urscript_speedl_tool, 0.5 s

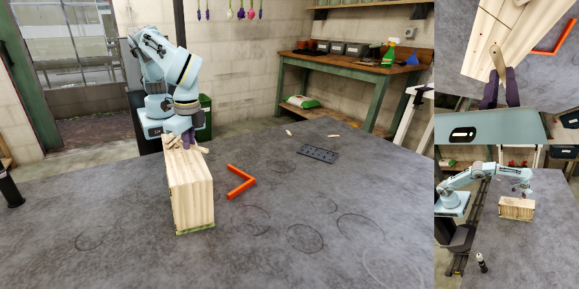R -80 295 560, 1 100 0, 49 0 87, 13. Base. Camera 521, -1 48 88, 100 2 0

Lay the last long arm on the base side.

speedl(in_tool([0.022, -0.055, 0.037, -0.01, 0.00, 0.27]), a=5)
rq_move(220)
set_base([0.000, 0.000, 0.000])
